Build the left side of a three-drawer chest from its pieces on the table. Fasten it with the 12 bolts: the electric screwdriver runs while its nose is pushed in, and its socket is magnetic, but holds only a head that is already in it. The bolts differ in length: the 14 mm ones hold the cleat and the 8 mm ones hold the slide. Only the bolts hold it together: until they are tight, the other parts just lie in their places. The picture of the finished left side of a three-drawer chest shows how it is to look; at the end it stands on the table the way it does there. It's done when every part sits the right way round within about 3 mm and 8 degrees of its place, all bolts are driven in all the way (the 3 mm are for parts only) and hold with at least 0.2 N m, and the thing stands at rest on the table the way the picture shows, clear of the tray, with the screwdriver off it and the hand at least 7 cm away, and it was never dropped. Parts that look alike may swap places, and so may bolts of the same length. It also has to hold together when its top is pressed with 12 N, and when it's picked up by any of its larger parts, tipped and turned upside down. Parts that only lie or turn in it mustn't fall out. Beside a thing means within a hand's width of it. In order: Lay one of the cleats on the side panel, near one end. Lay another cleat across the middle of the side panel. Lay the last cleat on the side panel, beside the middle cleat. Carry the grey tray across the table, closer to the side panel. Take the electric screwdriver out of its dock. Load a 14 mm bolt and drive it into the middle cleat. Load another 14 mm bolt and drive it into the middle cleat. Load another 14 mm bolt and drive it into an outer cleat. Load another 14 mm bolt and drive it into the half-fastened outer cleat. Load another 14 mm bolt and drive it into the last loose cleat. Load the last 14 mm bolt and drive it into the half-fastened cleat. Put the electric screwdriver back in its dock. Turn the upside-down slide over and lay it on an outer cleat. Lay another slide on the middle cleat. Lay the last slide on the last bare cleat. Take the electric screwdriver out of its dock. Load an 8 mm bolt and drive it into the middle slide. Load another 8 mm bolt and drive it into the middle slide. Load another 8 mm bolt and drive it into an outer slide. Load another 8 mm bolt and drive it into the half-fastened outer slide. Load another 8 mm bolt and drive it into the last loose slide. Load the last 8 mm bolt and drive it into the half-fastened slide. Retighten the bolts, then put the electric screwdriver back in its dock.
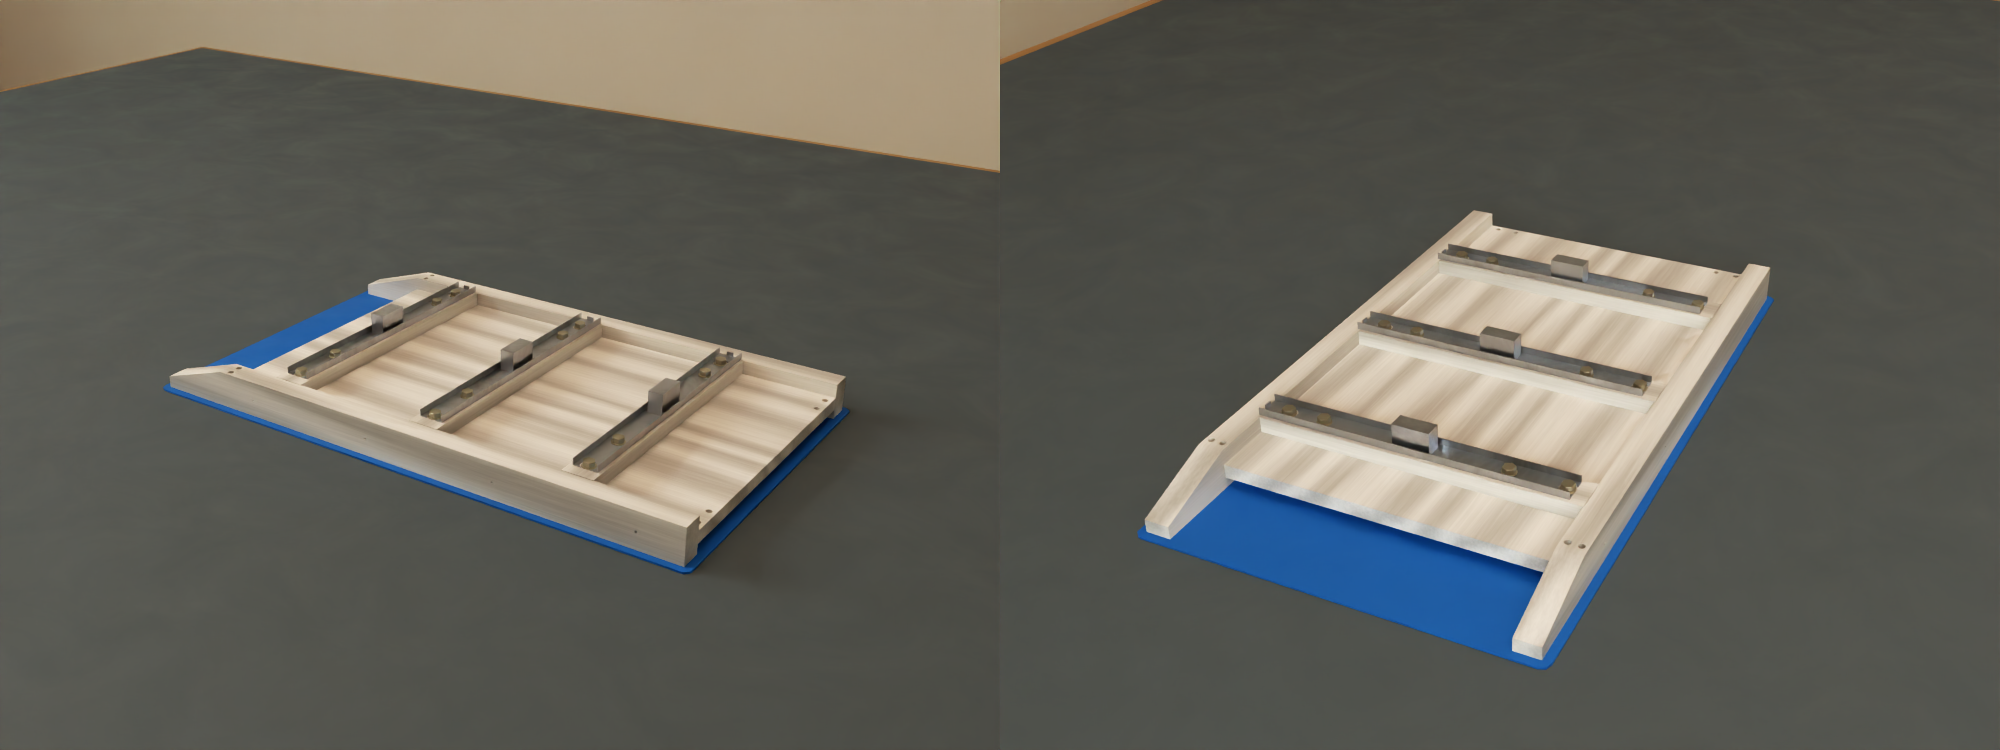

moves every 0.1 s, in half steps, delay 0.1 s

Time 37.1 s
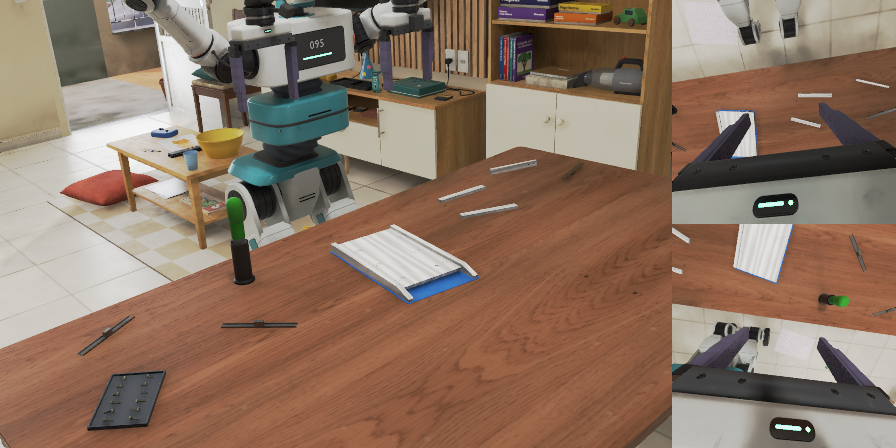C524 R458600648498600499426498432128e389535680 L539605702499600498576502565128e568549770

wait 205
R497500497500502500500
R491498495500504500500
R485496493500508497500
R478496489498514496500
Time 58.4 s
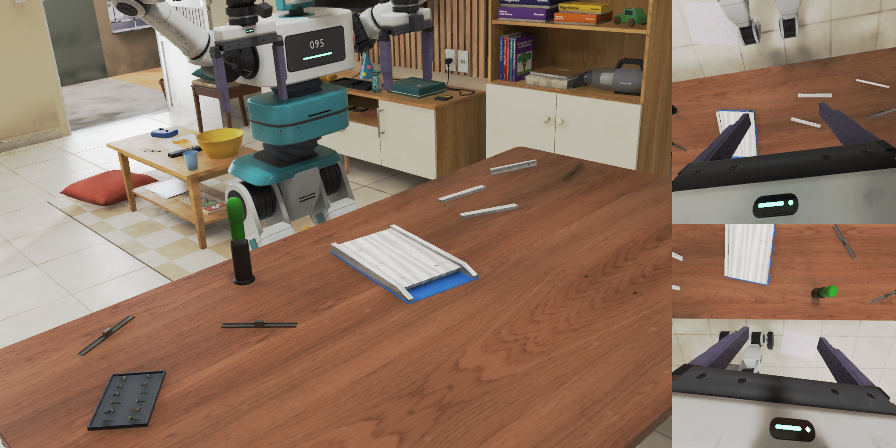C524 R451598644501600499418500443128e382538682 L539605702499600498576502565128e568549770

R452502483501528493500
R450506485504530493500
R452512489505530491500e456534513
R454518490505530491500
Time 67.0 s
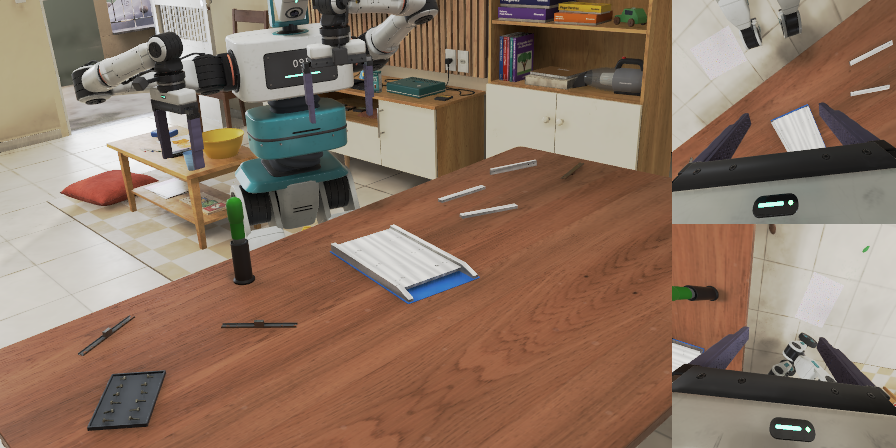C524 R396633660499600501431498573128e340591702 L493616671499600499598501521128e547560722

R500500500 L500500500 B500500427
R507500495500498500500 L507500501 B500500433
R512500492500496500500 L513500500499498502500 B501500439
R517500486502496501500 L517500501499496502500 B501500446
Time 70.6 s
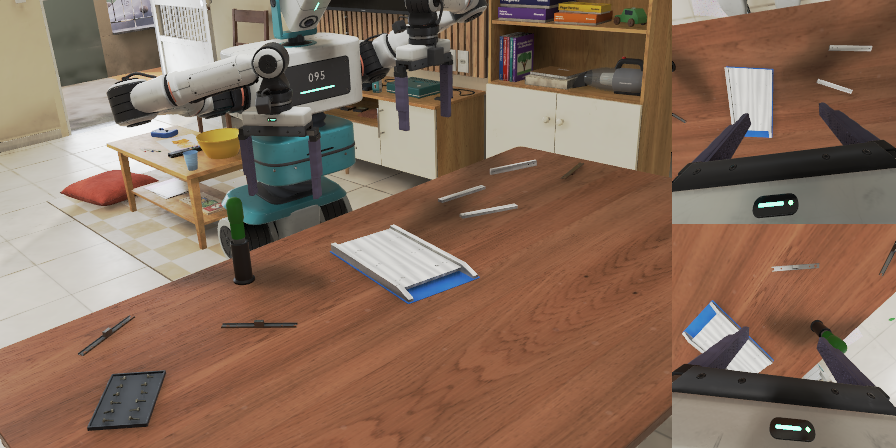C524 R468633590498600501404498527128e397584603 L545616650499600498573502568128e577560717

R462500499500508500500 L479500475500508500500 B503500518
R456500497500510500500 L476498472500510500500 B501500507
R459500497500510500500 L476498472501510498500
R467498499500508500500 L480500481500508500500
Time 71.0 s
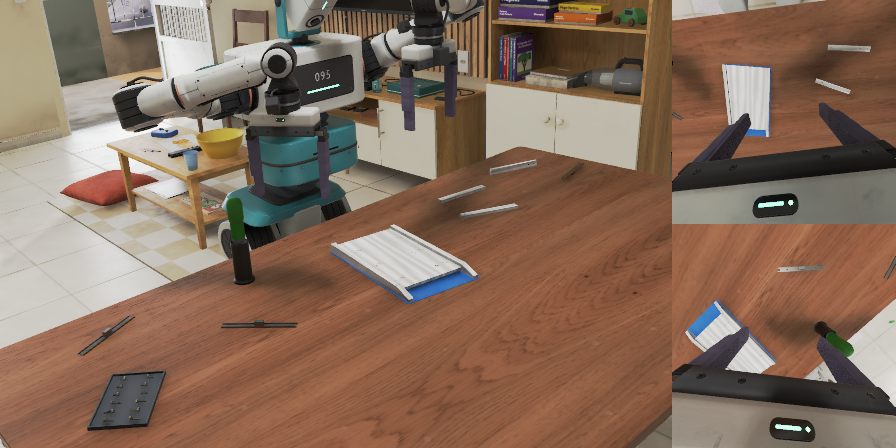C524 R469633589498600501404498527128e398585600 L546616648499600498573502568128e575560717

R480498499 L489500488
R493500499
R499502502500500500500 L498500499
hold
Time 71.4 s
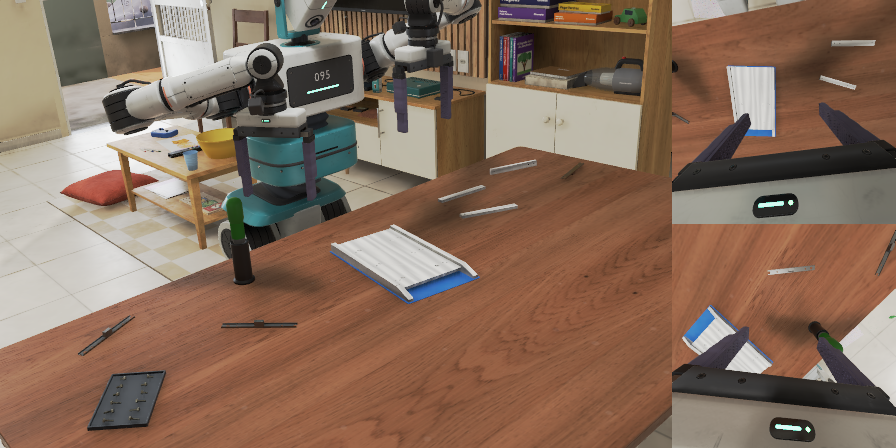C524 R464633589498600501405498531128e393586601 L543616645499600498576502565128e573560713

R500500500
R498500499
L501500498
R500500500 L500500500
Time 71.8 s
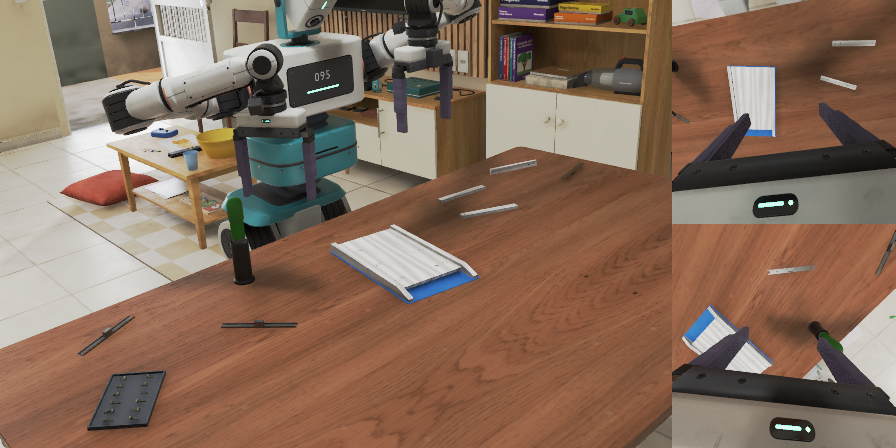C524 R464633589499600501405498531128e393587601 L543616645499600498576502565128e573560713

hold
hold
hold
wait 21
L504504508500504500500
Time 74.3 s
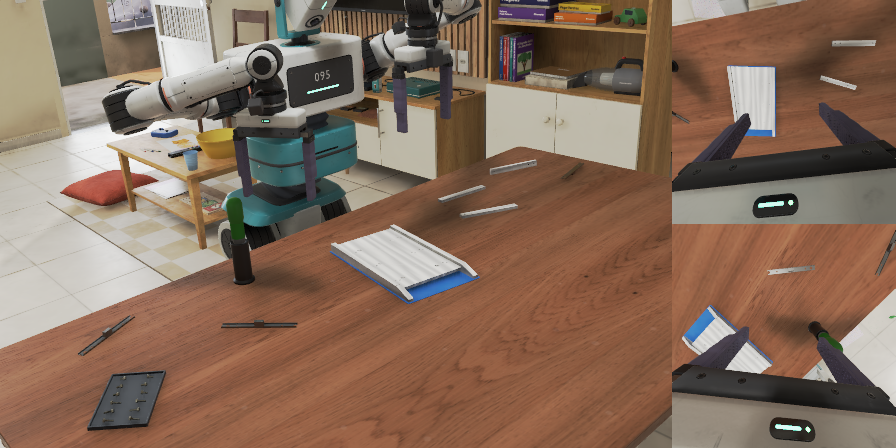C524 R464633589499600501405498531128e393587601 L543616645499600498576502565128e573560713

L510508519500508500495
L523518535500516500500
L535526549500524500489
L545532565500532500500
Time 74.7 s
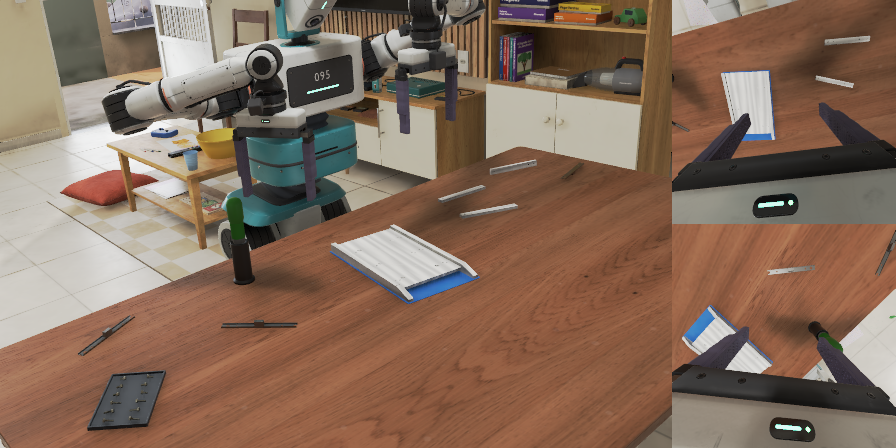C524 R464633589499600501405498531128e393587601 L547619651499600498582502558128e577562717

L550538578500536500489e543530580
L552540582500538500500
L550540580500538500495
L553540580501538498500
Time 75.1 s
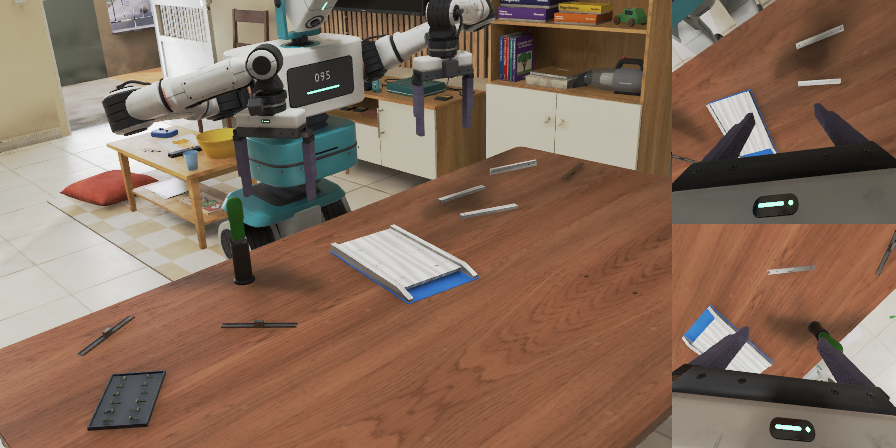C524 R464633589499600501405498531128e393587601 L558627668498600497594503533106e586569734

L555538581503538500494
L553538580503536500500e511538590
L553538580501536498495
L552538579501538498500
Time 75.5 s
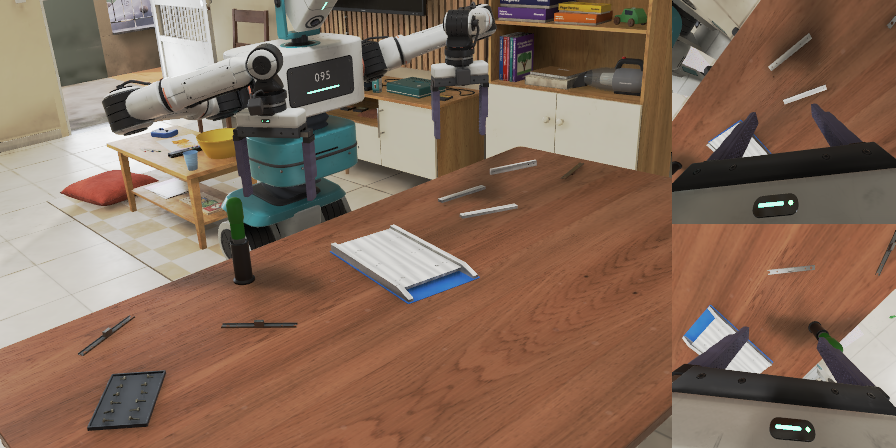C524 R464633589499600501405498531128e393587601 L570636686498600498600502505095e591579755

L550538578503538500494
L550536578501538498500
L553536577501538498494
L553536577501538498500
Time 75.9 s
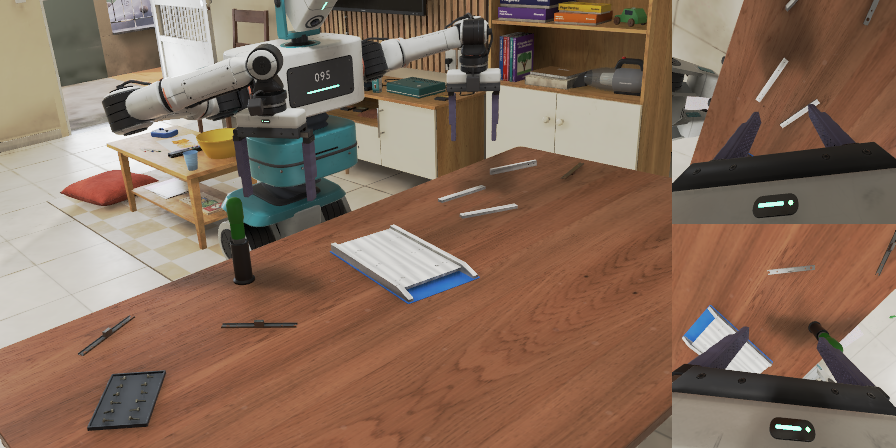C524 R464633589499600501405498531128e393587601 L581644703498600499597502476083e589588775

L551538576500538500495
L552540579500540500500
L555540581501540498494
L556540580501538498500
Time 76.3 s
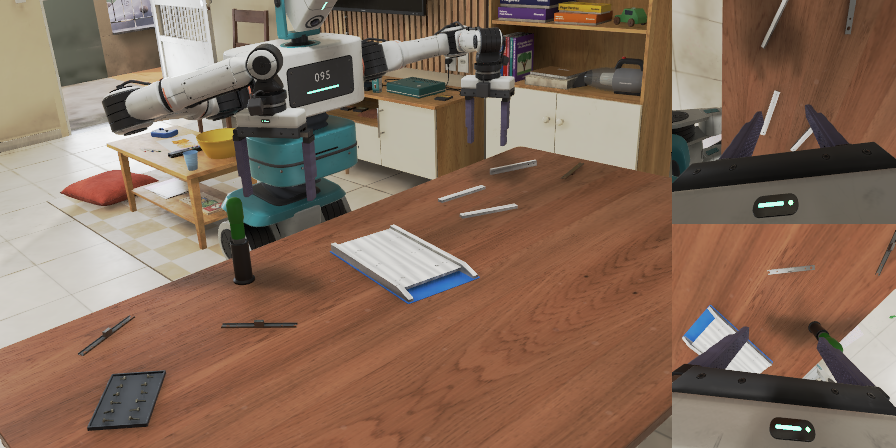C524 R464633589499600501405498531128e393587601 L593653720497600500586502448072e581596792

L554538579501538498495
L550536580501538498500
L547536581501538498494e460520539
L550538580501538498500
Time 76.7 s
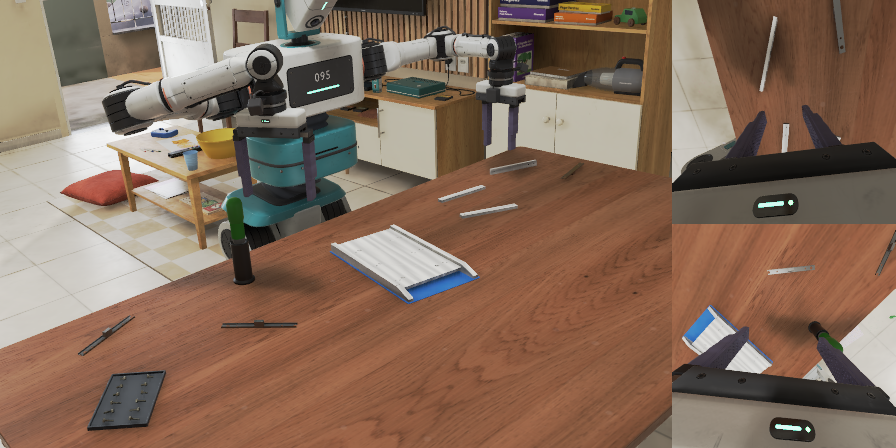C524 R464633589499600501405498531128e393587601 L604661738498600501567502426061e572600804

L552540579500538497496
L547536572500536497500
L539530563501530498500e481508513
L528520544501520498500
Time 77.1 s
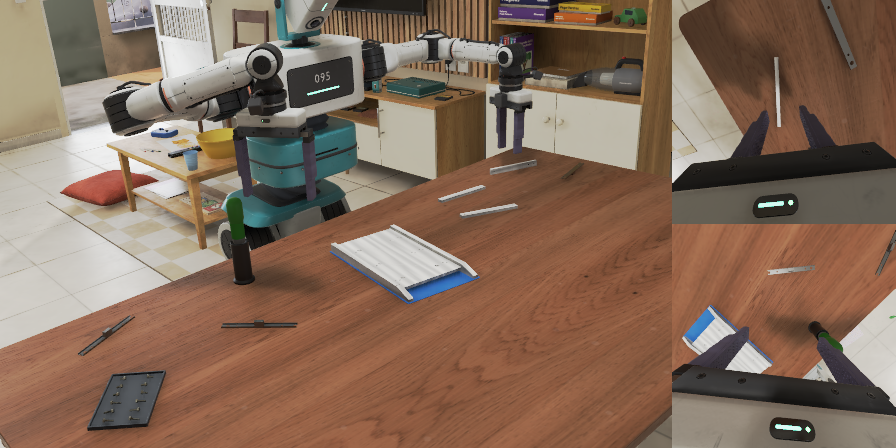C524 R464633589499600501405498531128e393587601 L615670755498600501545502411057e565603810

L518512525500512500500
L508506512500506500500
L503502503501502498503
hold
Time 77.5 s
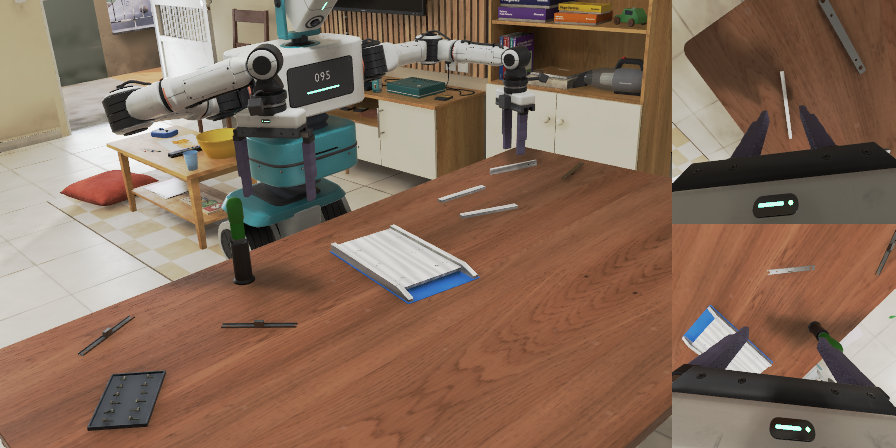C524 R464633589498600501405498531128e393587601 L618672760498600501537502407057e563604811

hold
L500500500500500500496
hold
hold
L500500500500500500506
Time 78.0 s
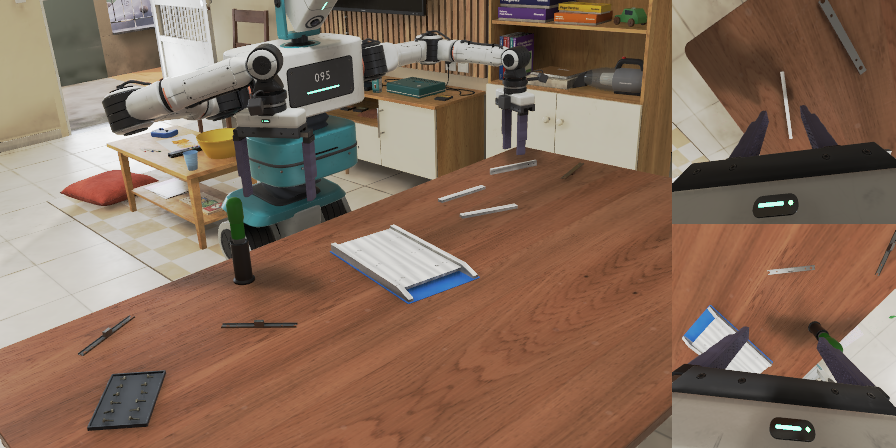C524 R464633589499600501405498531128e393587601 L618672760499600502537502407060e563603811

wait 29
L498502499500500500496
L494506495
L488512493500500500485
L480522489500502500500
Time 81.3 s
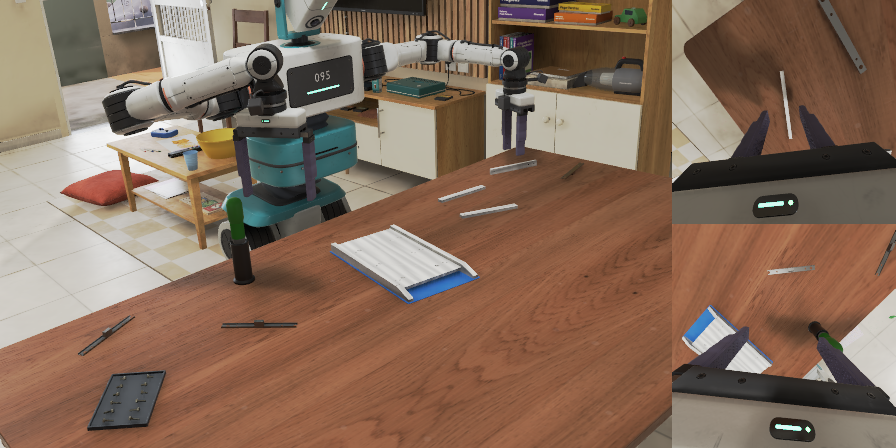C524 R464633589499600501405498531128e393587601 L618673759499600502537502407053e563603811

L473528486500502500490
L473530483
L477530487
L486526491
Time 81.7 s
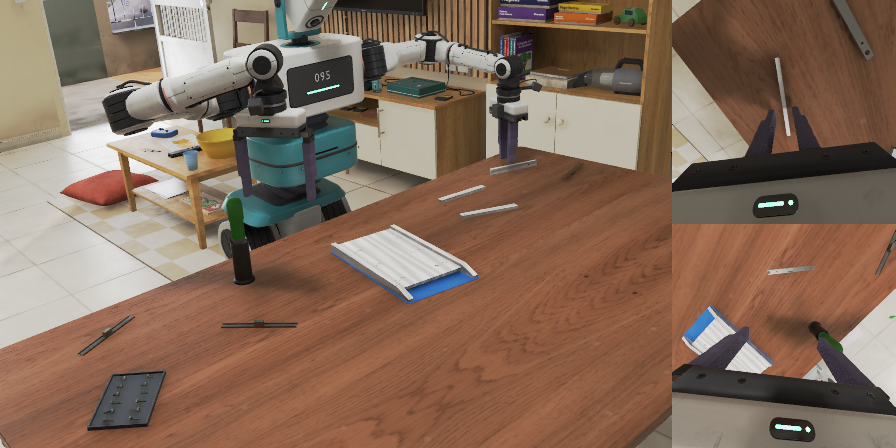C524 R464633589499600501405498531128e393587601 L613677757499600502536502407031e562603812

L493522496
L496518499
L500514500500502500503
L500508500
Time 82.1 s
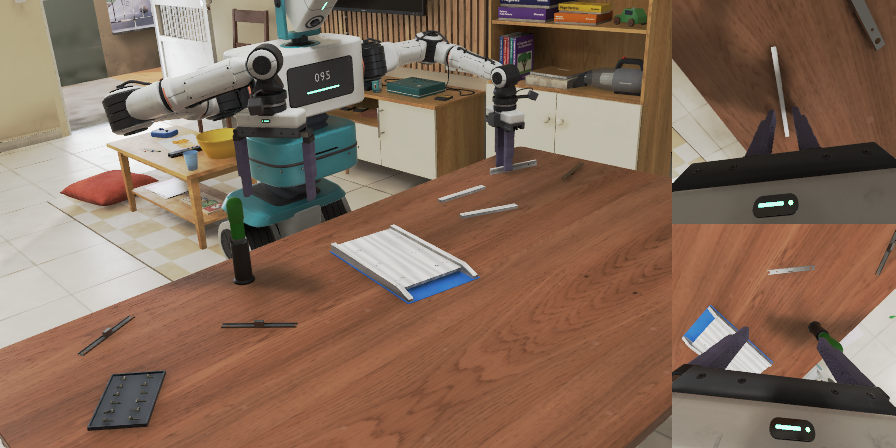C524 R464633589499600501405498531128e393587601 L611683755499600502536502407031e563603812

hold
hold
L500500500498500499495
hold
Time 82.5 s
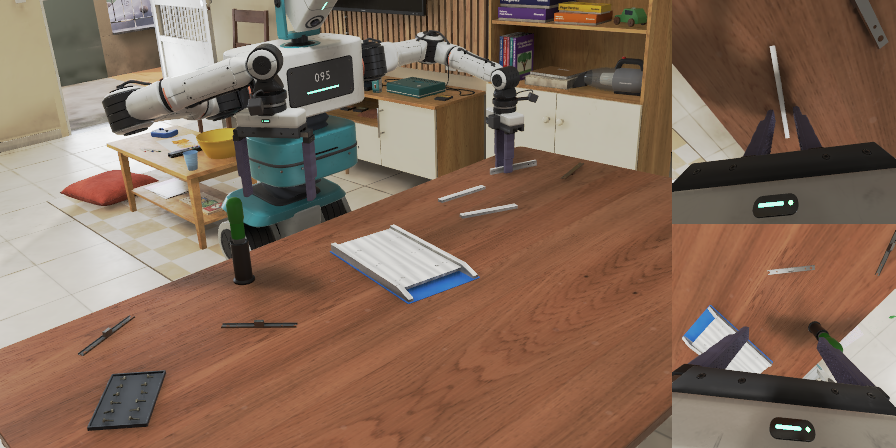C524 R464633589499600501405498531128e393587601 L611685755499600502535502406034e563603812

hold
hold
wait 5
L500500500500498500471
hold
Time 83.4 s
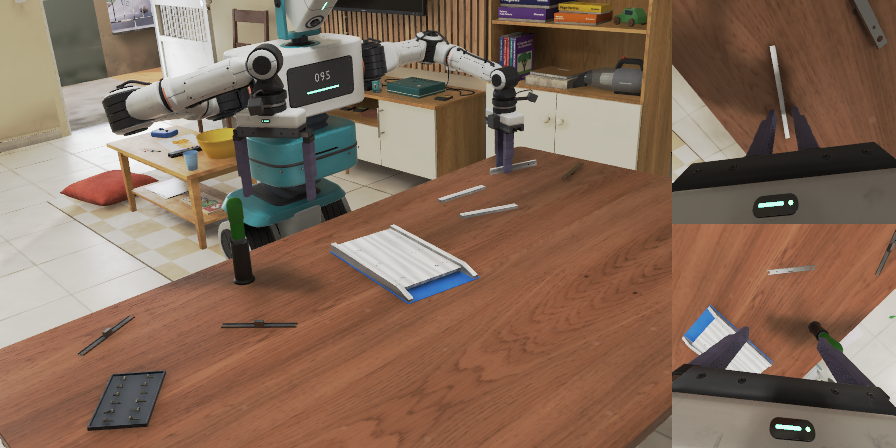C524 R464633589499600501405498531128e393587601 L611685755499600501535501406030e562603812

hold
hold
hold
hold
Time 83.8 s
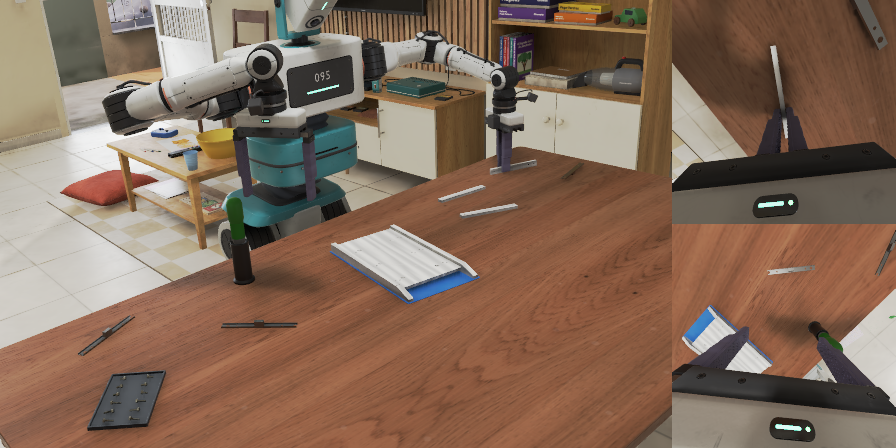C524 R464633589499600501405498531128e393587601 L611685755499600501536501407007e562603812

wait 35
R503500503 L500496500
R511498509500496500500 L500488500e500508500
R522494521500492500491e518490494 L498474499
R539490532500486500500 L497454497500498503500e496506502
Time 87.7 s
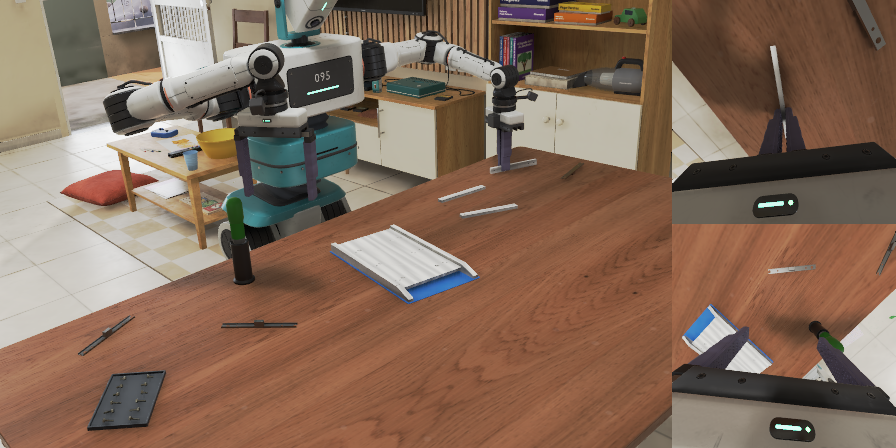C524 R465633590499600501404498529128e394587601 L611683755499600501536501407007e562603812

R555488546500480500481 L490442484496492507500
R568488556500474500500 L472450456489476517500
R574484561500472500487 L458460429484464526500
R574484564501472498500 L451472415482458532500
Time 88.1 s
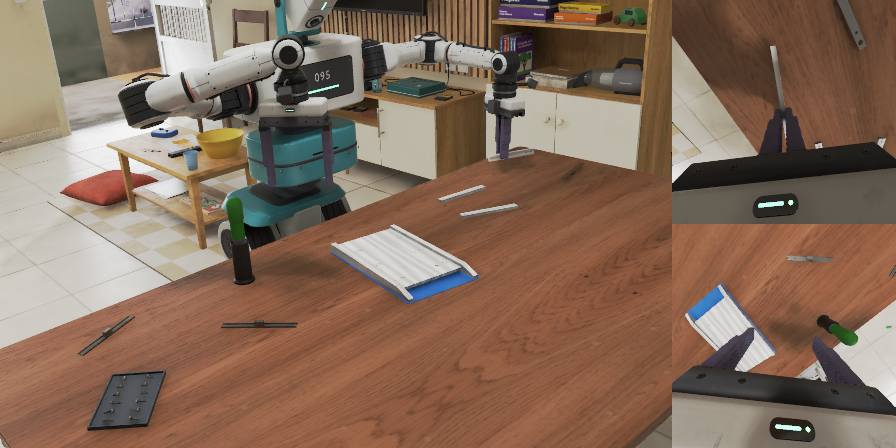C524 R477630599498600500401498515109e405583598 L607673751494600497544500410007e563604812

R576484565501472498491 L449480411482456534500
R577482567500472500500e587470502 L446484411484456538500
R579482568500472500490 L446484411487458541500
R579484565501472498500 L445480410488458542500
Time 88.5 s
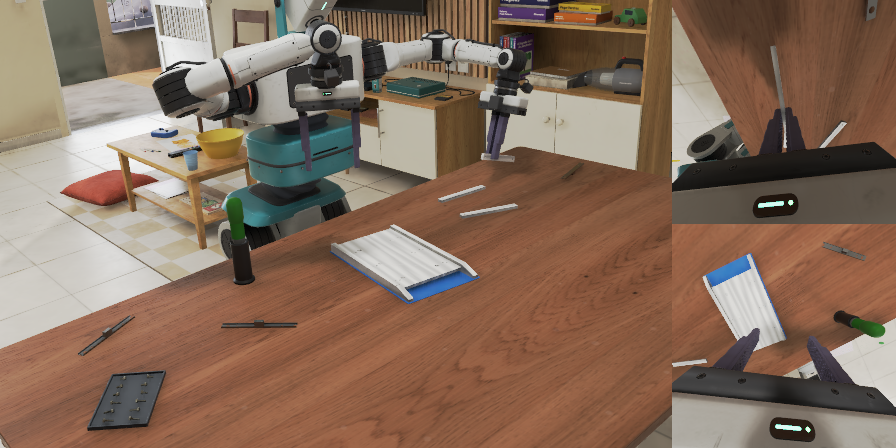C524 R494627613498600500400498493089e423577597 L596668732472594479571505429007e569602807

R577486564501470498490 L443480412491460542500
R576484565501470498500 L448478413494462545500
R576482568501472498490e585478532 L450478412495462547500
R576484568501472498500 L452478414496464549500
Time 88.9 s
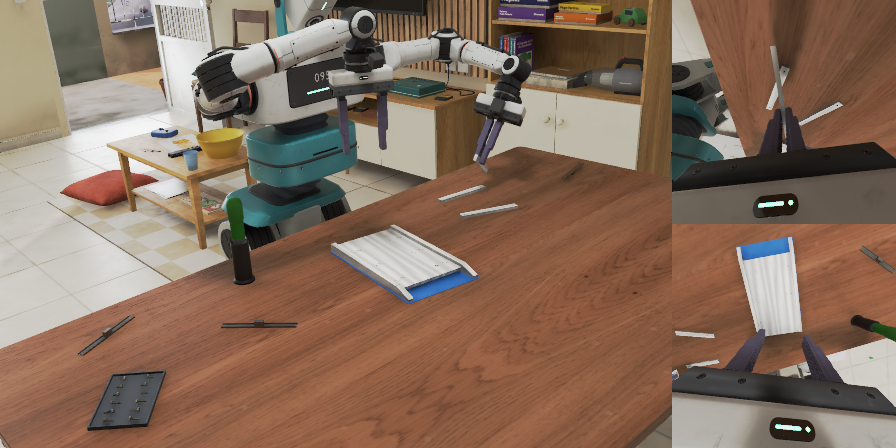C524 R509623626498600500404498474069e444573601 L585664715455582465583524450007e575600801

R576482568500472497490 L452480416499468548500
R575482567500472497500 L451480415502470551500
R575482567500472500490 L449478414502472554500e530494455
R577484564500472500500 L451476415504474555500
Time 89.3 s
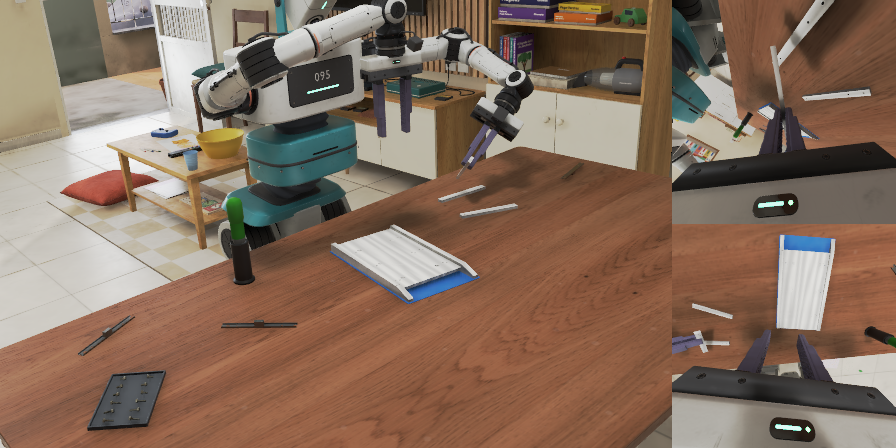C524 R529619643498600499413498451049e463569611 L573659693437559449576559473007e581599792

R569490555500474497495 L457478423505478551500
R546506535500484497500 L466484441504484539500
R526516519500490497500 L471486453504490529500e510524475
R518520515501492498500 L473486457504492527500
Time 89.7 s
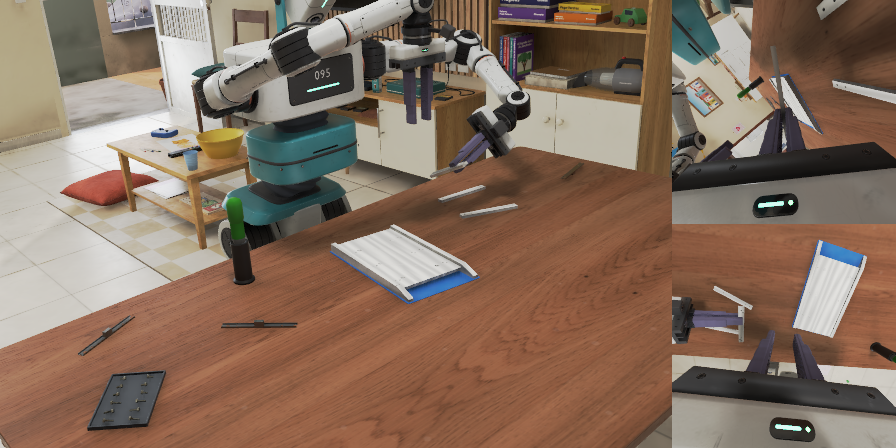C524 R543617655497600499423497436034e477568623 L563654677428535440553584487007e587600782

R515518513501494498500 L473486454504492529500
R509518508 L470482449505492535500
R503518503 L466482444505492541500
R502512501 L469480440507494542500
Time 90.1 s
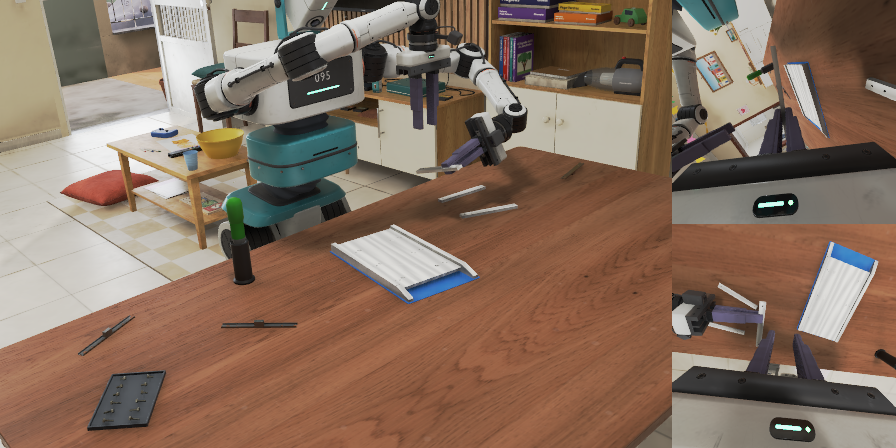C524 R546622658498600499426498433034e480571625 L557651667425521437532594493007e588610777

R500506500 L472482443505496541500
L479486454504496532500
L486492470503498521500
L493494486501498511500
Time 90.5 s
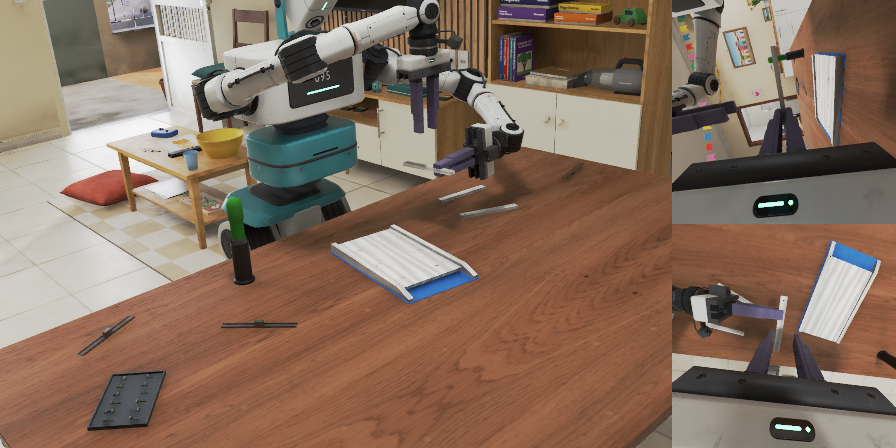C524 R546623658499600499426498433034e480572625 L551647655424501435503600498007e586625769

L498498496
hold
hold
hold
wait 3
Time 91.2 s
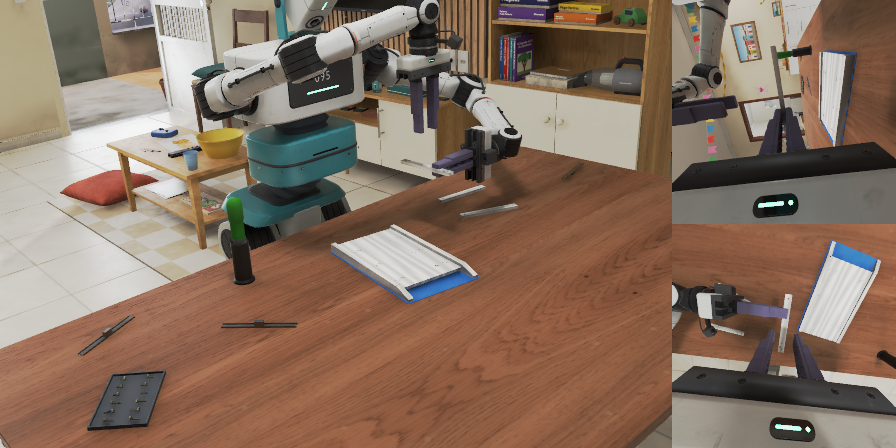C524 R546623658499600499426498433034e480572624 L550646653425498434499600499007e586628768

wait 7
L500500500503500503500
L499500502508500506500
L497500503515500513500
L496500505526500522500
L495500506536500532500
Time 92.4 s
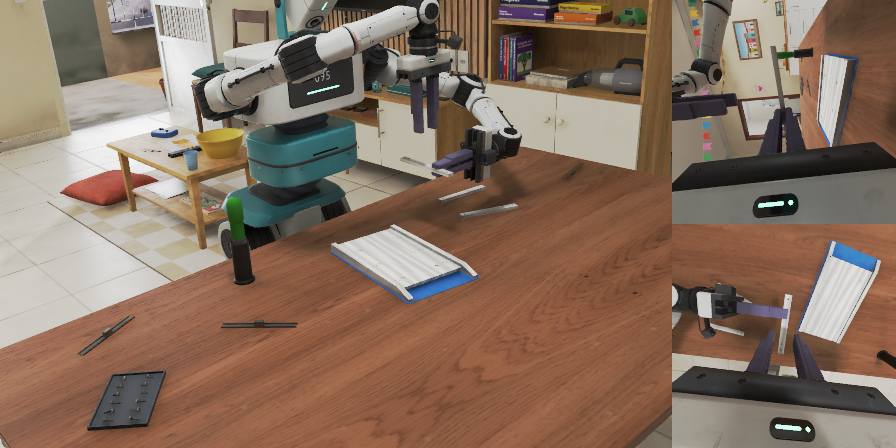C524 R546623658499600499426498433034e480572624 L549646653425498434493600505007e586628768

L494500508542500537500
L492500509545502540500
L492500509547502541500
L492500509549500541500
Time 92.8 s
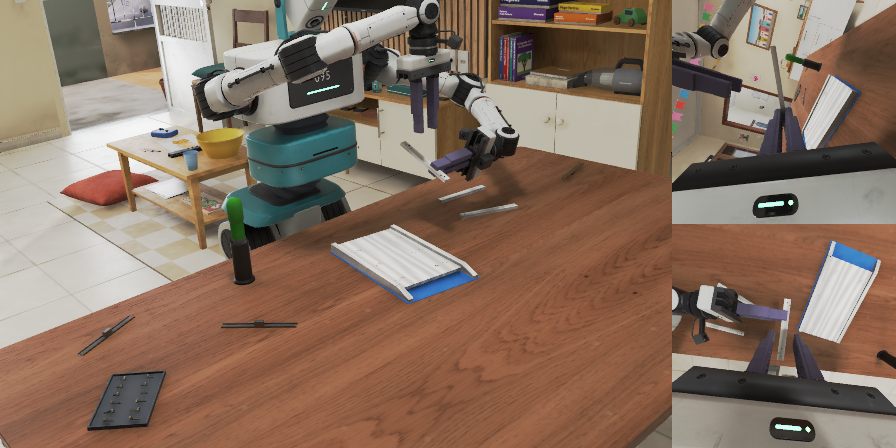C524 R546623658499600499426498433034e480572624 L548646655425499434468588535007e585628770

L494500508549500541500
L492500509548500542500
L494502511547500541500
L495500509547500541500
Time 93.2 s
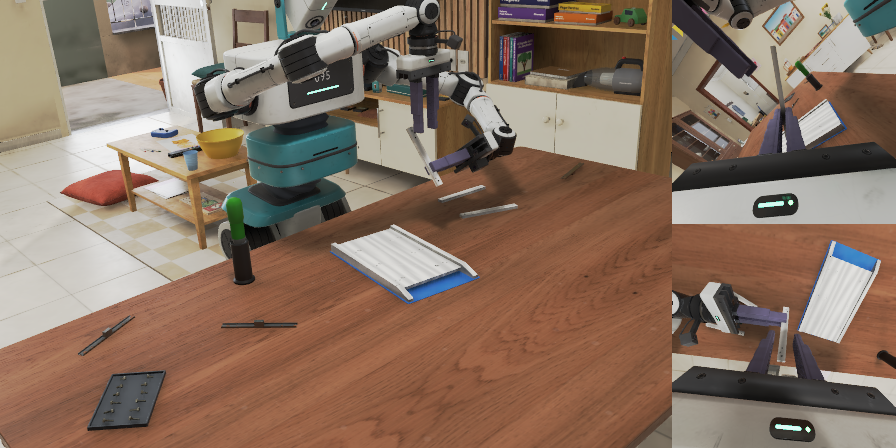C524 R546623658499600499426498433034e480572624 L547646657425500434447560560007e585627772

L494500508548500542500
L491500508549500541500
L491500508548500540500
L494500508547500541500
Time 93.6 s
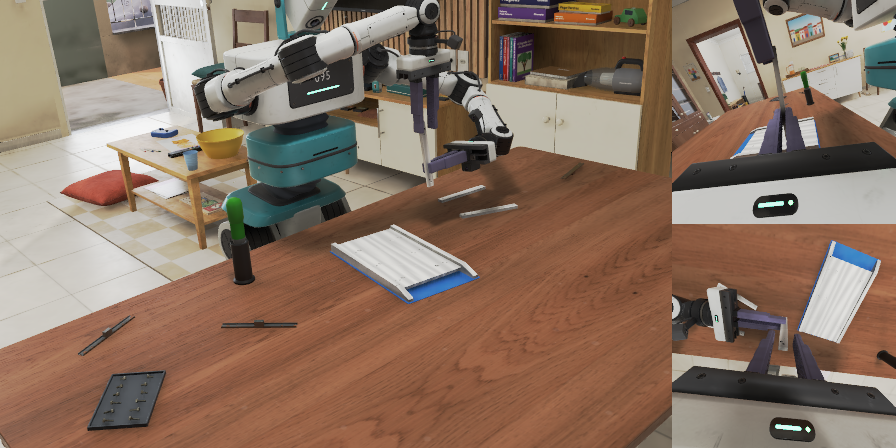C524 R546623658499600499426498433034e480572624 L545646659425501434434510574007e584627774

L494500508548500542500
L492500509548500542500
L492500509547500541500
L492500509547500541500
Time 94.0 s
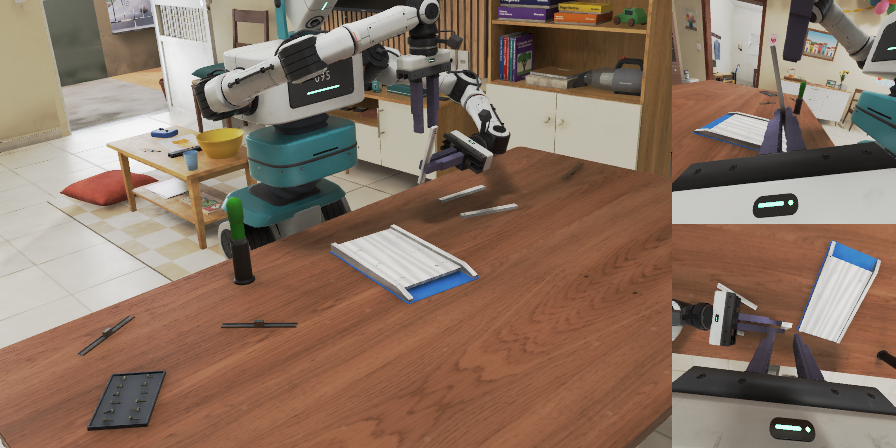C524 R546623658499600499426498433034e480572624 L544646660425501434437468571007e584626776

L494500508549500541500
L494500508549502541500
L494500508547500541500
L494500508547500541500
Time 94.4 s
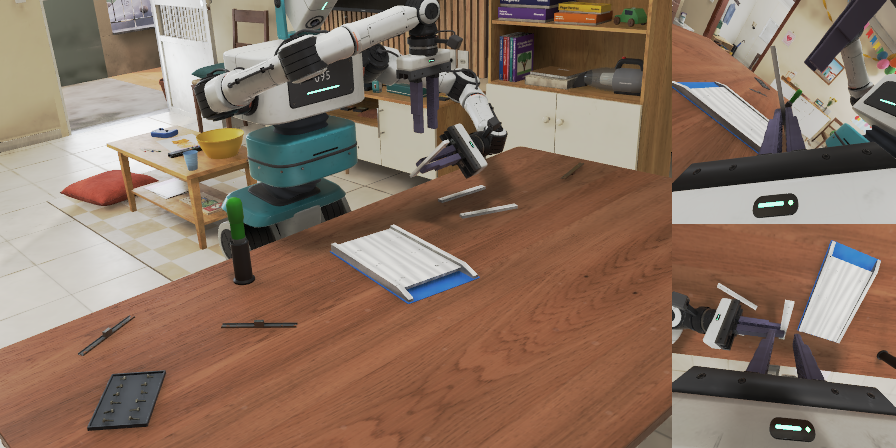C524 R546623658499600499426498433034e480572624 L542646662424502435457423547007e583626777

L492500509548500542500
L491500508546500538500
L492500506540500533500
L496500505531500525500
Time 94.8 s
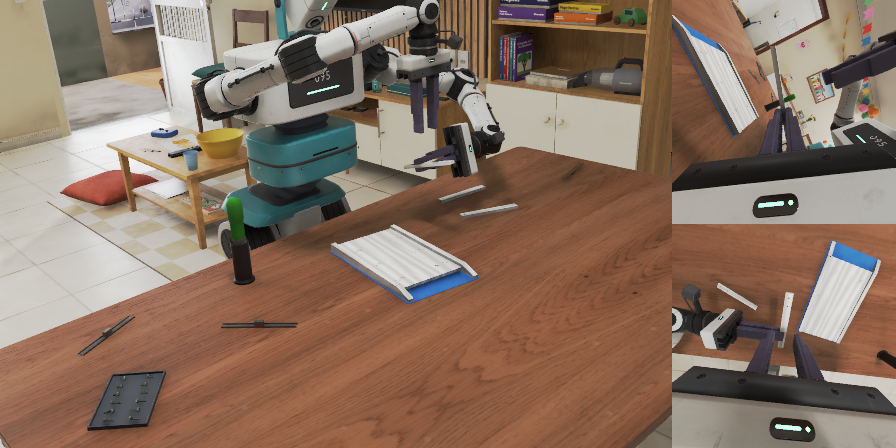C524 R546623658499600499426498433034e480572624 L540646664424502435484402515007e583626779

L497500503520500517500
L499500502511500509500
hold
hold
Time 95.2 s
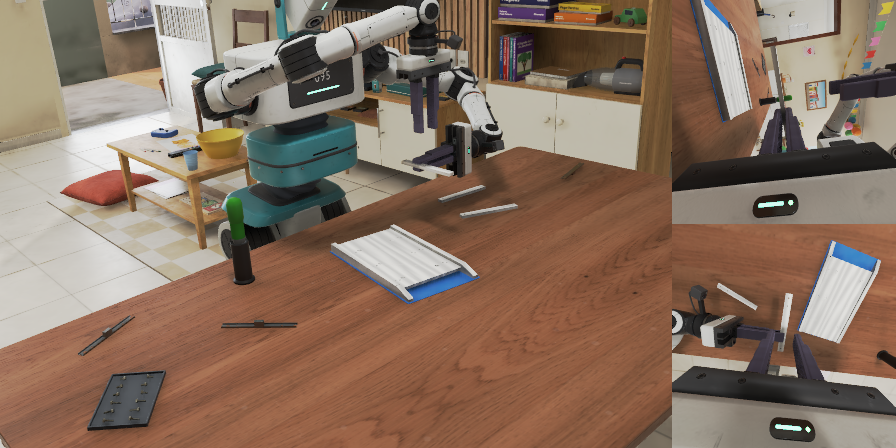C524 R546623658499600499426498433034e480572624 L540646665424502436498400498007e583625780

hold
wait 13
R500500500500500500503
R500506500
R501514498500500500497
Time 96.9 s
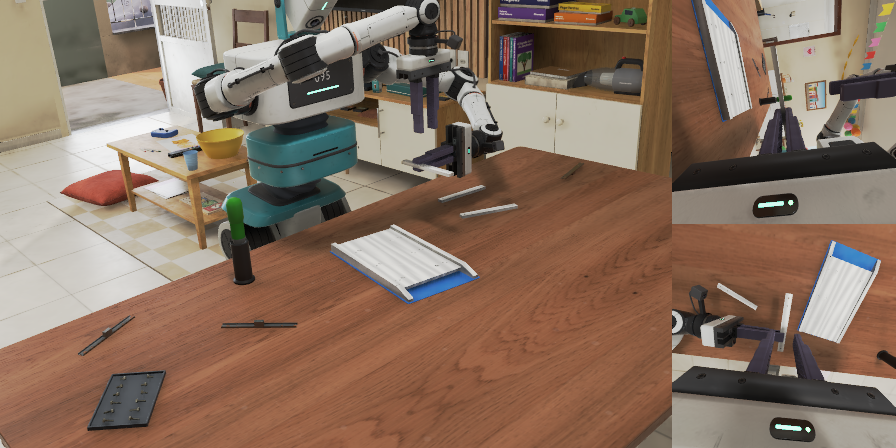C524 R546623658499600499426498433036e480572624 L540646665424502436498400498007e583625780

R501530498
R501544498500500500492
R500550500e500516490
R500550500 Le494506501
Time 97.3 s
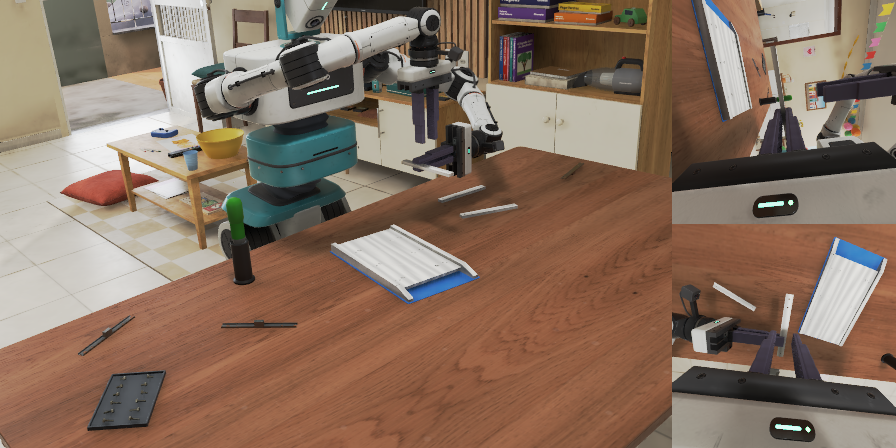C524 R546631658498600499426498433029e480575623 L540646665424502436498400498007e583625780

R498550499
R498548499
R500538500
R500528500500500500503
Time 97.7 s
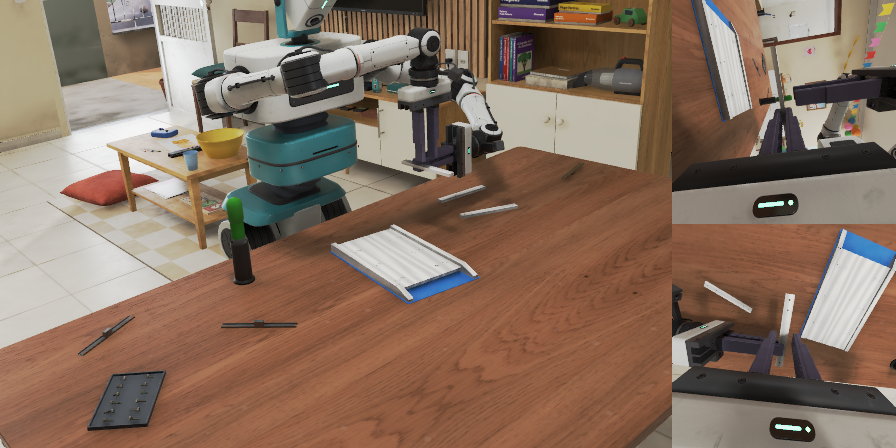C524 R546642658498600499426498433029e480579621 L540646665424502436498400498007e582626780

R500522497
R500520497
R500512500
R500504500500500500496
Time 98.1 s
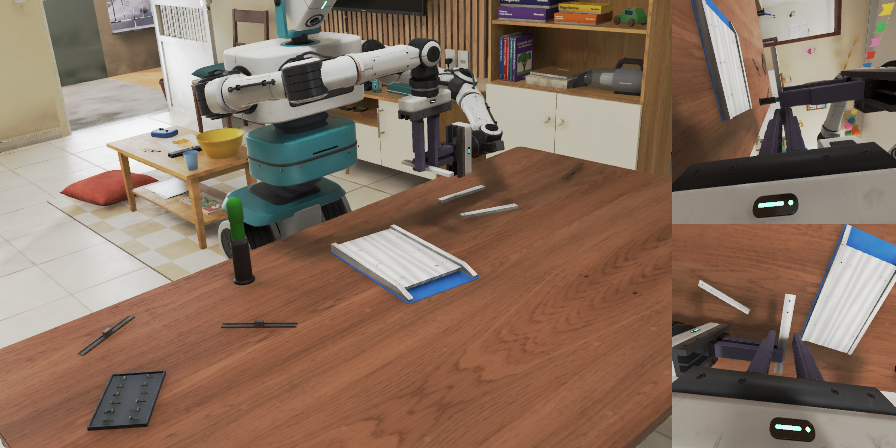C524 R546646657498600499426498433032e480582620 L540646665424502436498400498007e582626780

hold
R500500500500500500467
hold
hold
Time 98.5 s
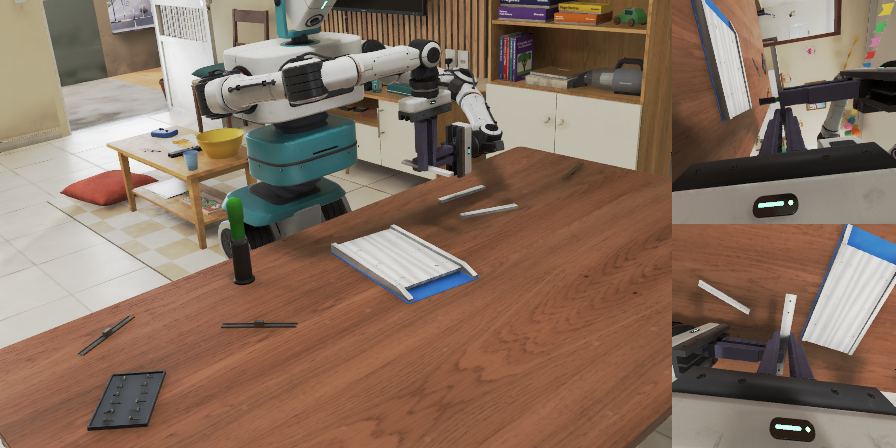C524 R546647657498600500426499433016e480582620 L540646665423502436498400498007e582626780

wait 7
L502500501500500500523
hold
hold
hold
L500500500
hold
